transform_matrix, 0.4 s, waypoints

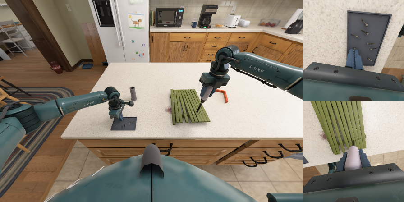R 519 -292 195, 1 1 -100, 1 -100 -1, 33. L 489 196 15, 0 0 -100, -99 16 0, 2. Base. Head 0 45. Camera 111 0 553, 71 0 -71, 0 -100 0
right matrix: 1.000 0.008 0.007 0.519 0.008 -1.000 0.006 -0.292 0.007 -0.006 -1.000 0.195; gripper: 0.033
left matrix: -0.155 -0.988 -0.005 0.489 -0.988 0.155 -0.001 0.196 0.002 0.005 -1.000 0.015; gripper: 0.002
base: 0.000 0.000 0.000
head: 0.001 0.784

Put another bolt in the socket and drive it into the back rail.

right matrix: 1.000 0.007 0.005 0.520 0.007 -1.000 -0.001 -0.292 0.005 0.001 -1.000 0.213; gripper: 0.000
left matrix: -0.152 -0.988 -0.003 0.490 -0.988 0.152 -0.008 0.196 0.008 0.001 -1.000 0.015; gripper: 0.000
base: 0.000 0.000 0.001
head: -0.001 0.784
